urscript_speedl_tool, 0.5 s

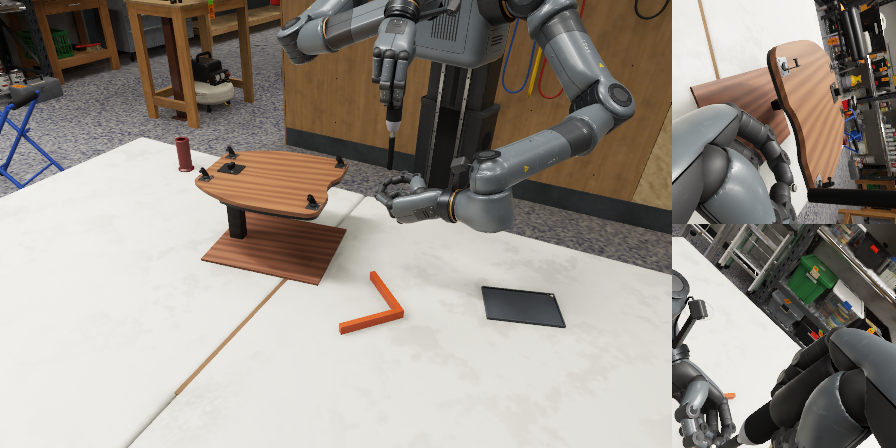R 115 267 855, -4 100 -8, -31 -9 -94, 17, tips 8 30 122, 25 66 124, 6 63 124, -14 43 57. L 119 431 846, -32 -8 94, 81 -55 22, 0, tips 17 -41 107, 24 -52 109, 6 -44 67, -13 -42 59. Base. Camera 1406, 1 54 84, 100 -2 0

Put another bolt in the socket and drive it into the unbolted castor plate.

speedl(in_tool([0.000, 0.000, 0.000, 0.00, 0.00, 0.00]), a=5) # right
rq_move(247) # right
set_thumb([0.002, -0.001, 0.000]) # right
set_index([0.000, 0.000, 0.000]) # right
set_middle([0.000, 0.000, 0.000]) # right
set_ring([0.000, 0.000, 0.000]) # right
speedl(in_tool([0.006, 0.001, 0.017, 0.00, 0.00, 0.00]), a=5) # left
rq_move(255) # left
set_thumb([0.000, 0.000, 0.000]) # left
set_index([0.000, 0.000, 0.000]) # left
set_middle([0.000, 0.000, 0.000]) # left
set_ring([0.000, 0.000, 0.000]) # left
set_base([0.000, 0.000, 0.000])
